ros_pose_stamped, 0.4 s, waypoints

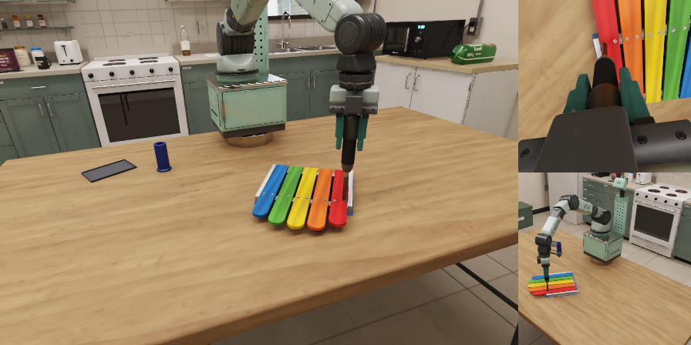R 606 57 180, -1 0 -100, -57 -82 0, 34. Camera 1168 -337 431, -86 28 -43, 32 95 -4
pose: {position: {x: 0.6058, y: 0.0568, z: 0.1802}, orientation: {x: 0.955, y: -0.296, z: -0.002, w: 0.001}}
gripper: {position: 0.0341}

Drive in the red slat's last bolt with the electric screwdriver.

pose: {position: {x: 0.6057, y: 0.0567, z: 0.1760}, orientation: {x: 0.955, y: -0.296, z: -0.002, w: 0.001}}
gripper: {position: 0.0242}
